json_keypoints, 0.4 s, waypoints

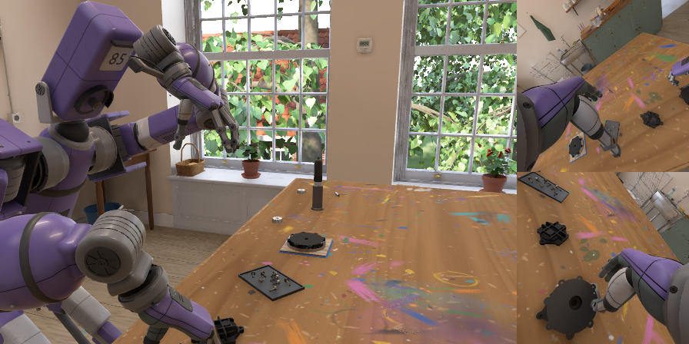R 577 -345 847, -14 -10 -99, 78 60 -17, 48, tips 15 15 125, 24 78 126, 6 78 125, -10 40 66. L 483 -45 1122, 0 0 -100, -100 0 0, 96, tips 15 12 123, 21 -106 124, 4 -106 125, -13 -107 122. Base. Camera 853 -791 1256, -31 92 -22, 95 32 -1
{"right": {"points": [593.4, -333.3, 965.2, 550.6, -365.4, 852.6, 603.7, -324.5, 841.3], "thumb": [15.3, 15.3, 124.6], "index": [23.5, 78.3, 125.6], "middle": [6.1, 78.1, 125.2], "ring": [-9.7, 40.5, 65.6]}, "left": {"points": [482.9, -44.3, 1241.6, 425.1, -44.6, 1121.5, 541.1, -44.8, 1121.7], "thumb": [15.0, 12.0, 123.1], "index": [21.1, -105.7, 124.2], "middle": [4.0, -106.2, 125.3], "ring": [-12.5, -106.9, 121.5]}, "base": [0.0, 0.0, 0.000]}

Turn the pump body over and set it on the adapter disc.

{"right": {"points": [593.0, -334.2, 962.1, 549.6, -366.9, 849.5, 604.2, -324.8, 838.0], "thumb": [15.3, 14.3, 124.6], "index": [23.5, 79.3, 125.6], "middle": [6.1, 79.1, 125.2], "ring": [-9.7, 40.5, 66.6]}, "left": {"points": [482.7, -43.6, 1241.7, 424.8, -44.0, 1121.6, 540.8, -44.2, 1121.7]}, "base": [-0.1, -0.2, 0.000]}
